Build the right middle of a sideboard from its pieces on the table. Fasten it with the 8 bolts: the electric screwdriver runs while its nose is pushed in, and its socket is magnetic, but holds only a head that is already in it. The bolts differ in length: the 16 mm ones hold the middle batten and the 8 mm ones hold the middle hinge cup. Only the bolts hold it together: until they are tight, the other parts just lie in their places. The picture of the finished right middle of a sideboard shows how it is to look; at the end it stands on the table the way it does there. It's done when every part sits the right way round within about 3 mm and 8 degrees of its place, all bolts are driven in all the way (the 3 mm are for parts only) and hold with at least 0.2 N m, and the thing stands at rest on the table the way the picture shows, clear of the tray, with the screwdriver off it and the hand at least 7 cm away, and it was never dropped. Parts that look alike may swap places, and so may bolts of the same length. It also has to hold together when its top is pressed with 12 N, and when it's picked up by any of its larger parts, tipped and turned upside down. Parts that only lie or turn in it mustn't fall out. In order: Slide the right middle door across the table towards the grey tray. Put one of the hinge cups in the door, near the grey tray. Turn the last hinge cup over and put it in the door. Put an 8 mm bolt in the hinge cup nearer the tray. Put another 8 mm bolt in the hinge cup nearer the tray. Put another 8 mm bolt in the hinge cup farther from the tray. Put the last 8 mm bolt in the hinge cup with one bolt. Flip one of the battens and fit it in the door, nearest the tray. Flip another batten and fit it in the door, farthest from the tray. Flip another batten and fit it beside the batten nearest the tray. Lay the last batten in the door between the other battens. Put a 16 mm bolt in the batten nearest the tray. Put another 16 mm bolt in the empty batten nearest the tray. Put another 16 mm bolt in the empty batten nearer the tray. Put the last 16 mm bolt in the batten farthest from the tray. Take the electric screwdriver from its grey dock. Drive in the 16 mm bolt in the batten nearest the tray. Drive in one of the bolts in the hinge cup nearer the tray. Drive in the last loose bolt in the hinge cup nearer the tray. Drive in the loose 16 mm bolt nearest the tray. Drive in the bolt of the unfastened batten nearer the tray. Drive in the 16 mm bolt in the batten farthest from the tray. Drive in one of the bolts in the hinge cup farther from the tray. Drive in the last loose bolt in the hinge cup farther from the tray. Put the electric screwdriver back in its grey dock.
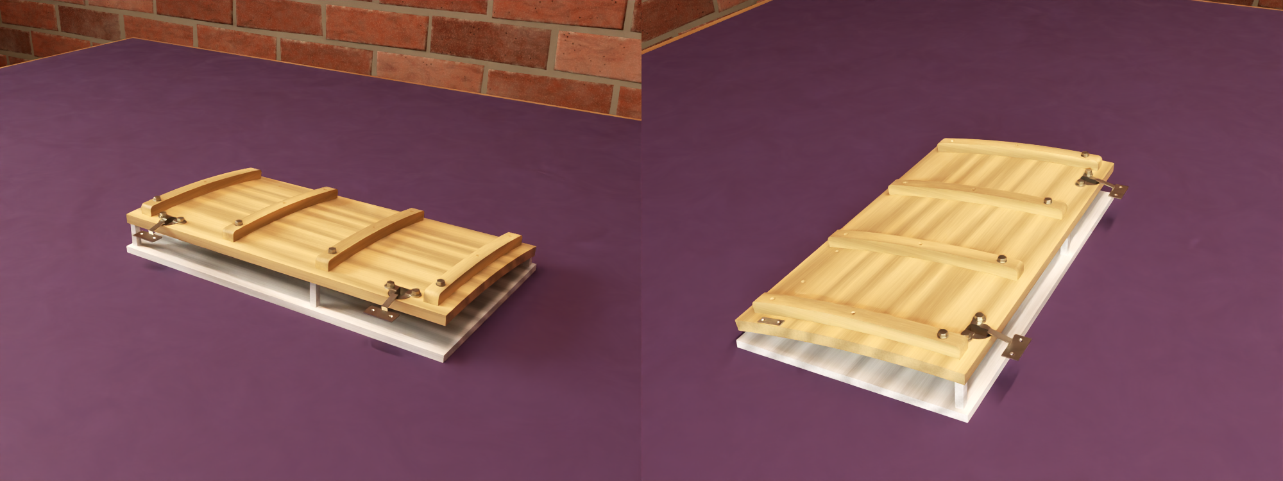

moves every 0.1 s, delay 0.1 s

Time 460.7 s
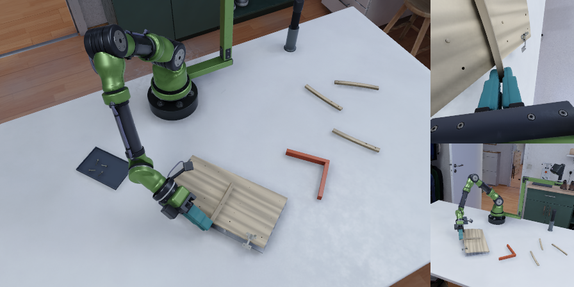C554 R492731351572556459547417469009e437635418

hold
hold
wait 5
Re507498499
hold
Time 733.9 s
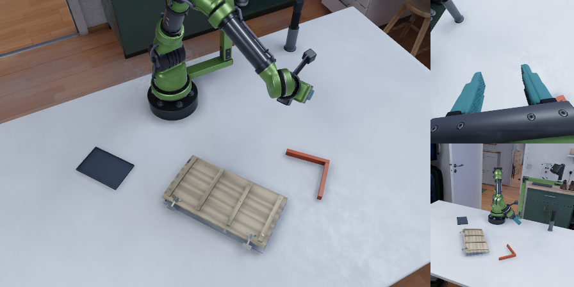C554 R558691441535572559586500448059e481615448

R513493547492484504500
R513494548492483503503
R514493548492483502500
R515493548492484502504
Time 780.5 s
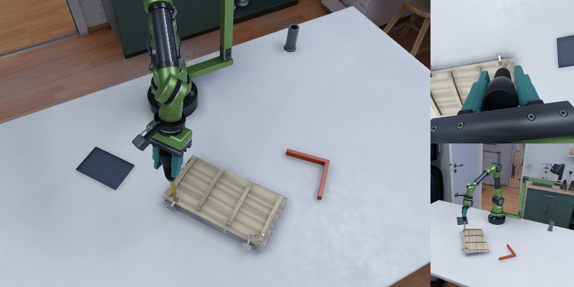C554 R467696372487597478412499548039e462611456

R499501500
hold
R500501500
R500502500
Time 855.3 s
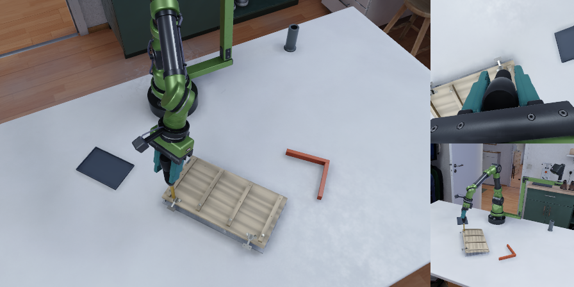C554 R467698371480596479421497562039e466612453

R508502494505501507500
R510504492507501509500
R511505492507500510500
R512505492507499510500
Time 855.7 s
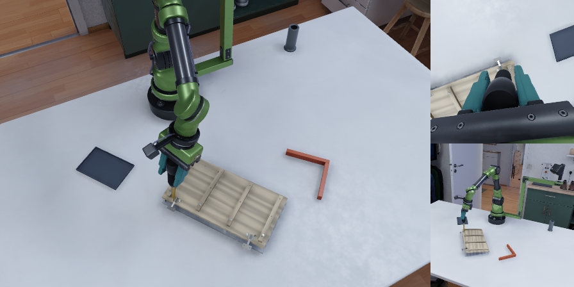C554 R470698368469594488423483561039e471615443

R512506491508500510500
R511507491507500510500
R510507492506500509500
R508506494505500506500
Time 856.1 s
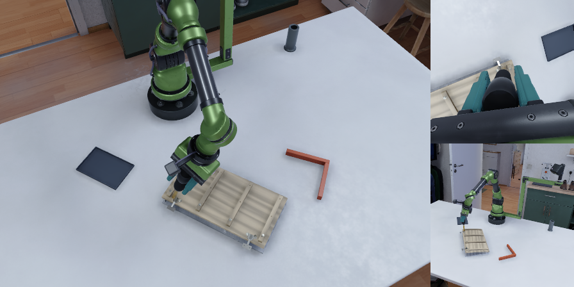C554 R476700364454589499427463558039e479622432

R505505497502499503500
R502503499500500501500
R500501499
R500499500
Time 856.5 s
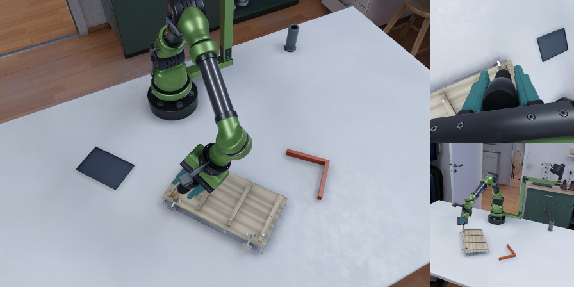C554 R477701363449586503430457556039e482624430

R500497500
R500496500
R500495500
R500496500
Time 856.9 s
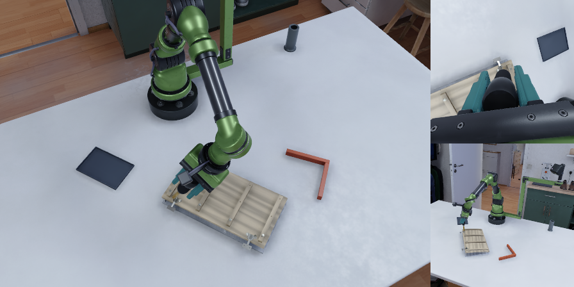C554 R477700363450587502429458557039e481624430

hold
hold
hold
hold
Re493500497
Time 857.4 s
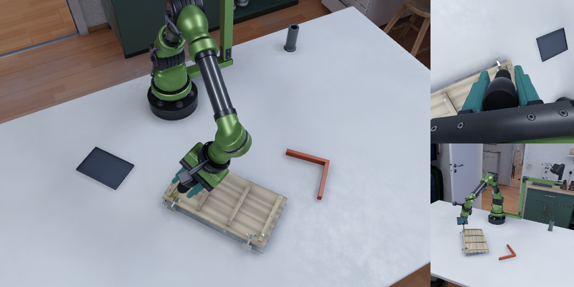C554 R477699363450587502429458557039e481624430

hold
hold
hold
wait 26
R500497501
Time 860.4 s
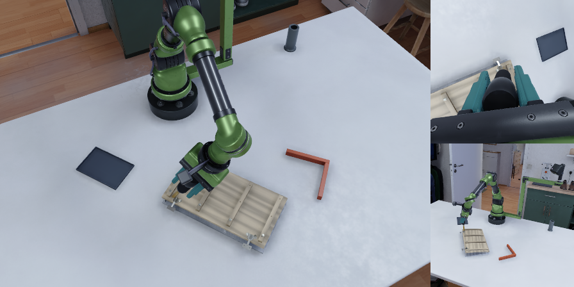C554 R477699363450587502429458557039e479624430

R500495502500501499500
R499493504498504496500
R497490507494508493500
R495489510491511490500
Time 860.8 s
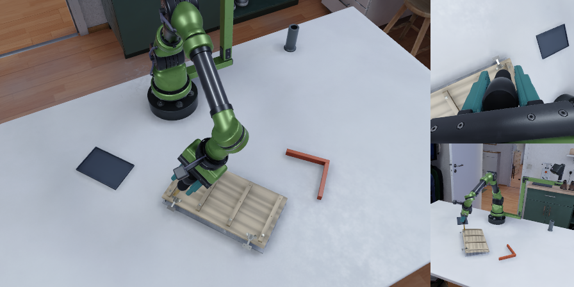C554 R477696365455590501431465563039e477621433

R493491512488514487500
R493494512487515487500
R494498511488514490500
R496501509490511493500
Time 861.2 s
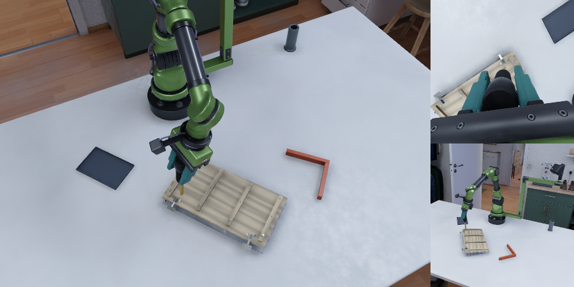C554 R474694370472595491442490581039e470614445

R497502506494507495500
R498501503497504497500
hold
hold
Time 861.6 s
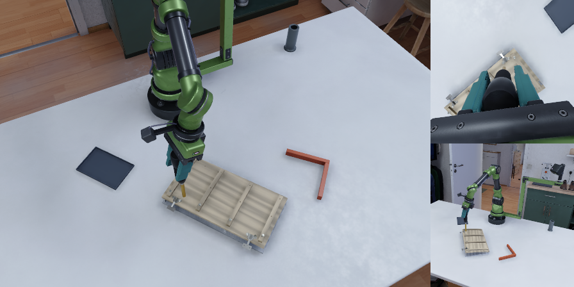C554 R473695371476596487448498585039e468613449

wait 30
R499500499
R495501496
R493502494
R494502495
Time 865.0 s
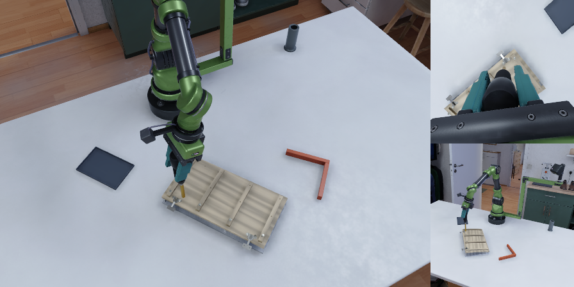C554 R472695370476596487448498585039e468613448

R496501497
R498500498
R499500499
R500501500
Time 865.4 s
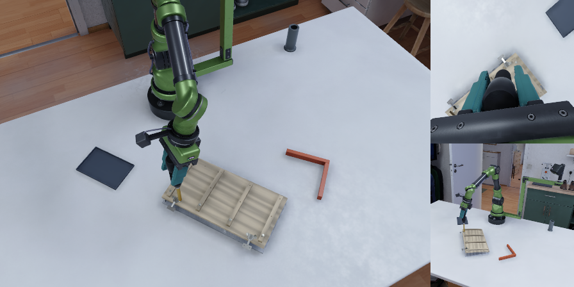C554 R470696369476596487448498585039e468613447

hold
R500502501
R501502501
R501501502
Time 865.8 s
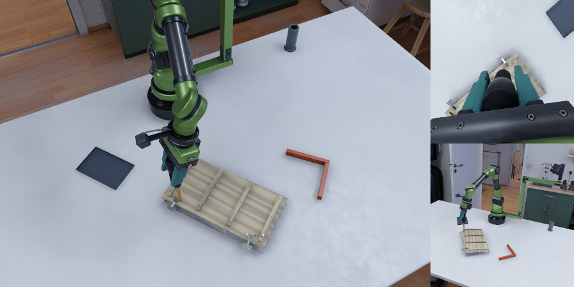C554 R470697369475596487448498585039e468613447

R500500503
R499499502
R499499500
R499499498
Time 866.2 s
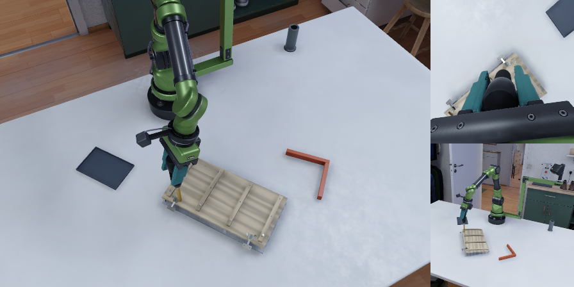C554 R470697370476596486448499585039e468613448

R500499498
R502499498
hold
R503500501
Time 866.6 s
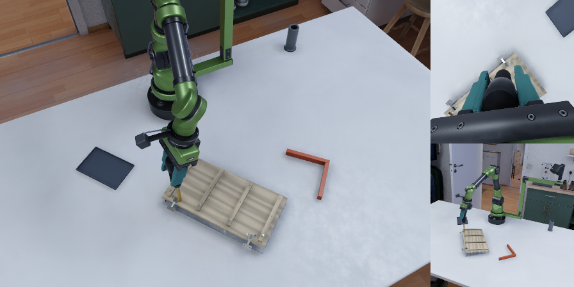C554 R470697369475596488448498585039e468614447

R502500502
R500500502
hold
R500500500500500499500
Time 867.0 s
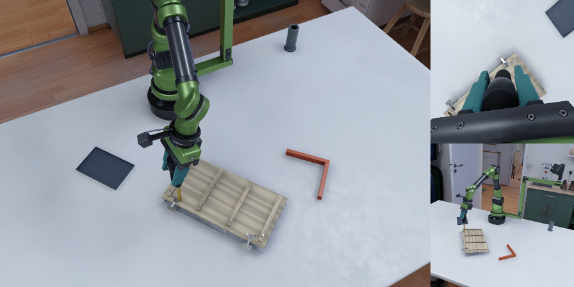C554 R470697370475596487448498585039e468613448

R500500499
hold
hold
hold
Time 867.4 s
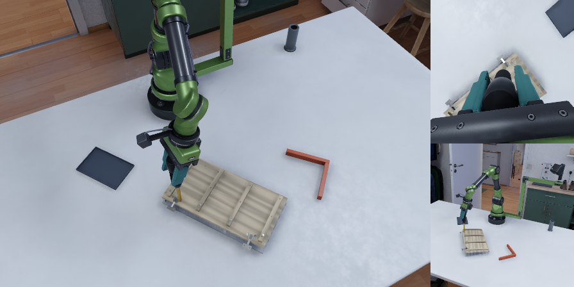C554 R470697369475596487448498585039e468613447

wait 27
R500502500
R500503500
R500504500
R500504500
R500504500
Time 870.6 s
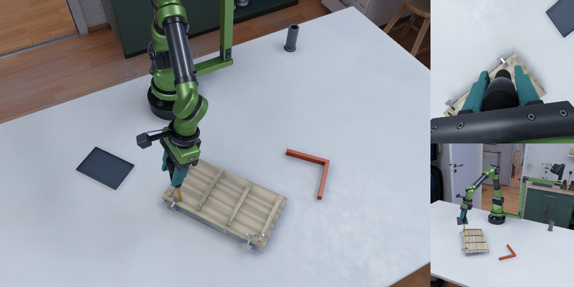C554 R470698369475596487448498585039e468613447

R500505500
hold
hold
R500504500
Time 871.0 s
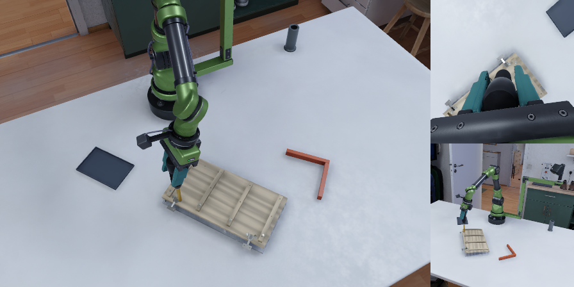C554 R470698369475596487448498585039e468613447

R500505500
hold
hold
R500505501
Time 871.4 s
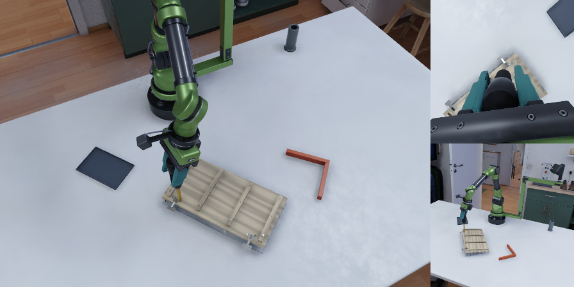C554 R470698369475596487448498585039e468614447

hold
hold
R500505501
hold
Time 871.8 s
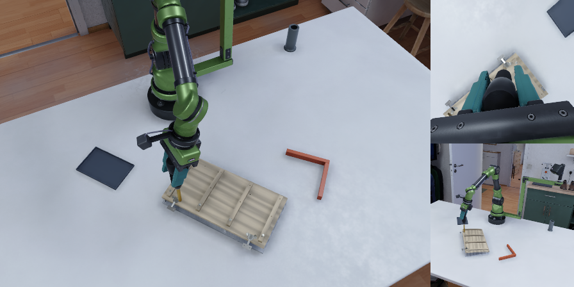C554 R470699369475596486448499585039e468613447

R500505501
hold
R500506501
hold
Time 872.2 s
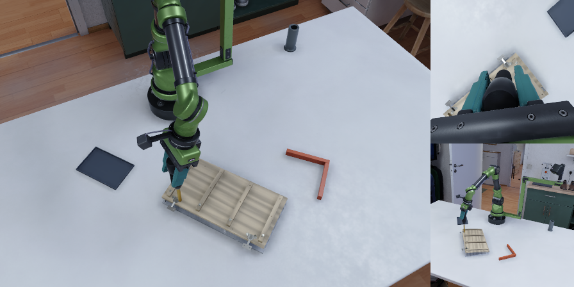C554 R470699369475596486448499585039e468613447

hold
hold
hold
hold
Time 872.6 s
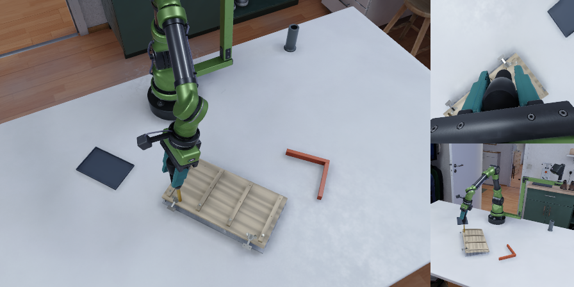C554 R470699369475596486448499585039e468613447

hold
R500506501
hold
hold
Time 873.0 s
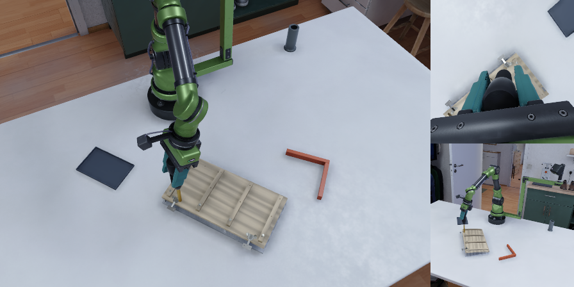C554 R470699369475596486448499585039e468614447

hold
hold
hold
hold
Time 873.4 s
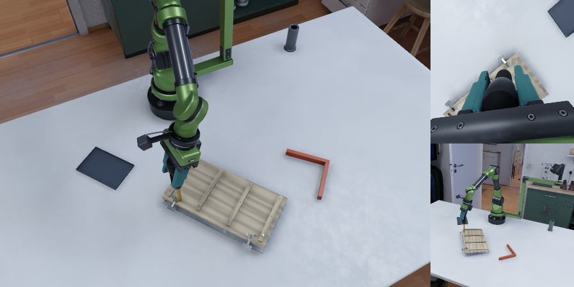C554 R470699369475596486447499585039e468614447

hold
hold
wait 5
R500503501
R500502501
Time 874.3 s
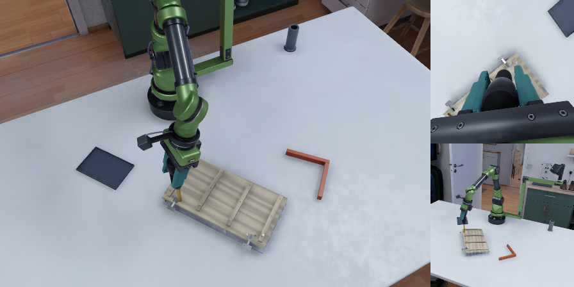C554 R470699369475596486448499585039e468614447

R501500499502500501500
R503500496505500503500
R505502493508500505500
R506503490510500506500
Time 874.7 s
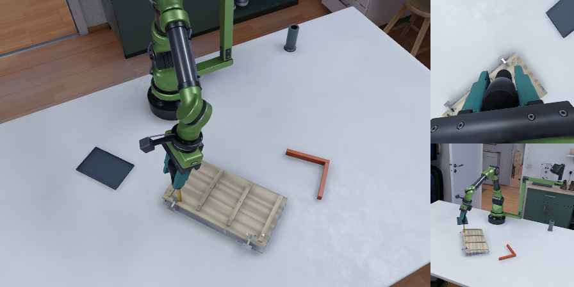C554 R472698367471595492448491585039e470616442

R507503488511500506500
R508504488511500507500
R508505488510500507500
R507506488510500506500
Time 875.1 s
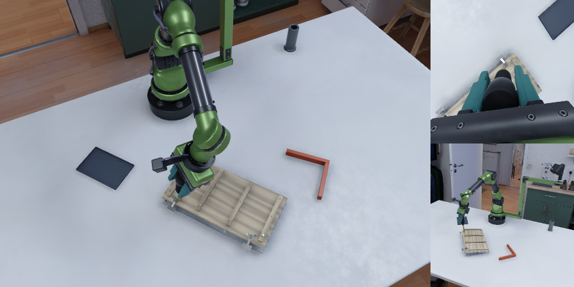C554 R475699362461592509450471582039e477624428

R507506488509500506500
R506505491507500504500
R503503494503500502500
R502502497501500501500
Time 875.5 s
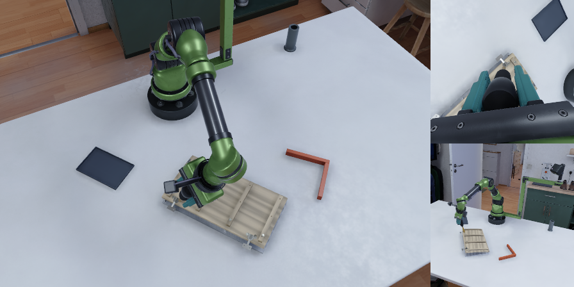C554 R477701358455587520453458577039e482633419

R501500499
R500498500
R500496500
R500495499
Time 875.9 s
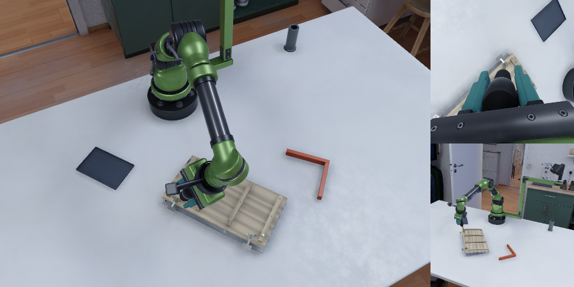C554 R478700358455587520453458577039e482633419

R500495499
R500495500
R500497500500500500500
R500499500
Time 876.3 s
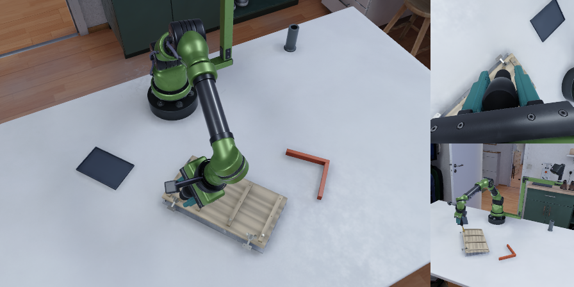C554 R478698357455587520453458578039e482633419

hold
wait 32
R502496502498500499500
R504492504496500497500
R507490509491500493500
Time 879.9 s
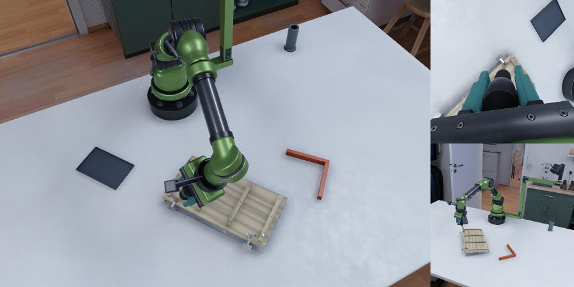C554 R478698358456588518452460578039e481630421

R511490515486500490500
R514491518483500489500
R515493518483500490500
R511497514487500492500
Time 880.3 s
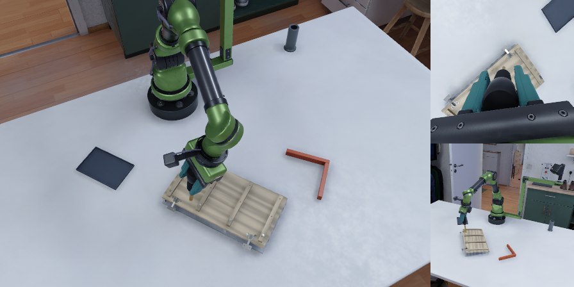C554 R483694365469595497448486584039e474617439

R506500508492500495500
R503501503
R501500501499500499500
hold
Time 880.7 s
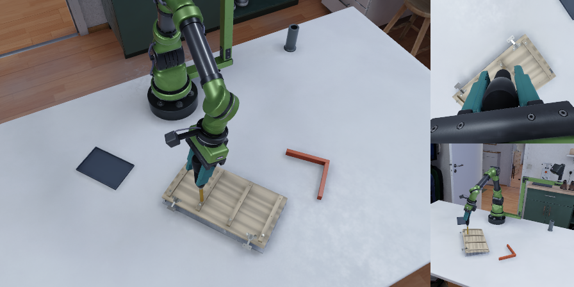C554 R486694368475596487448498585039e472615444

hold
hold
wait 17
R500501500
R500502500
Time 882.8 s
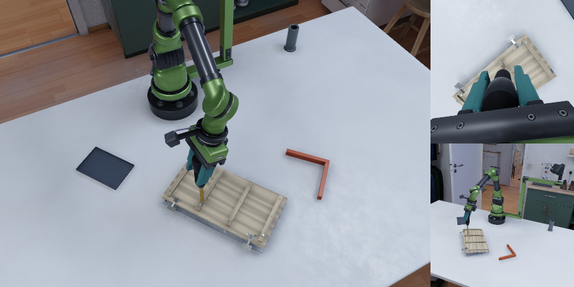C554 R486694368476596486448499585039e472615444

R500503500
R499504500
R499503500
R500502500
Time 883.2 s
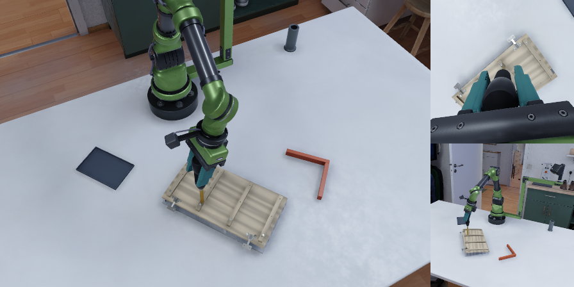C554 R485696368476596486448499585039e472615444

hold
hold
hold
hold
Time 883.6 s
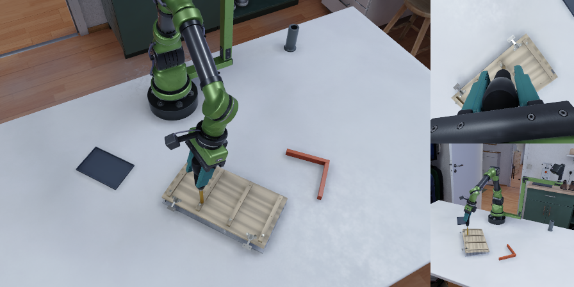C554 R485696368475596486448499585039e473615444

hold
hold
hold
hold
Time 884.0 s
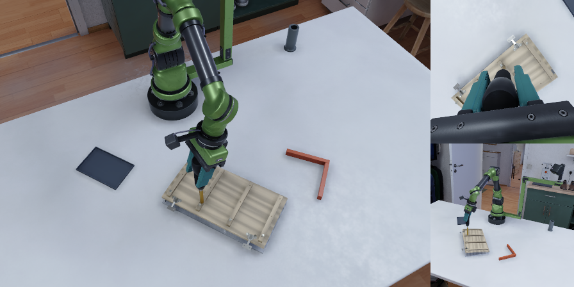C554 R485696368475596486448499585039e473615444

hold
hold
hold
hold
hold
